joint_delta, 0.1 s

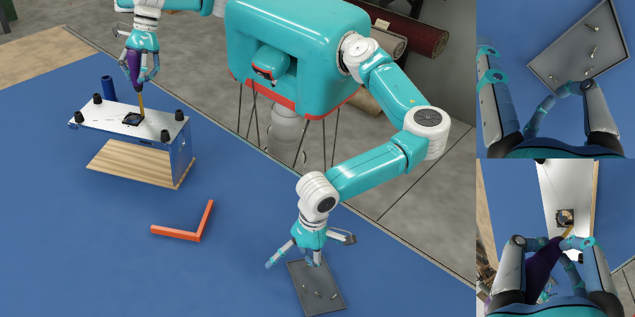R joints 93 46 -53 99 -99 95 96, 523 -108 288, 40 14 -90, -84 45 -30, 24, tips 0 -22 121, 16 0 118, 0 15 118, -20 0 120. L joints 62 76 -64 84 -89 80 87, 496 468 45, 0 0 -100, 41 91 0, 6, tips 0 10 111, 96 0 108, 0 -10 111, -96 0 108. Torso joints 348. Base. Camera 1054 800 910, -53 -53 -66, -71 70 1

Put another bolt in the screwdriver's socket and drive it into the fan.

R495499496500498498500485t499526483i480489488m496488494r531490478 L501499500498500501499501t500500500i499500500m500500500r501500501 B500500500
